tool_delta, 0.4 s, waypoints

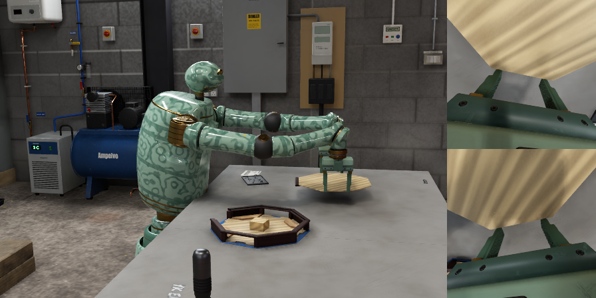R 416 541 1943, -1 100 -3, 99 1 -13, 74. L 455 543 2240, 0 100 3, -99 0 13, 75. Base. Camera 1373, 0 19 98, 100 2 0

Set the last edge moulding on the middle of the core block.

R510499498500504500501 L512502498500504500499 B453434439
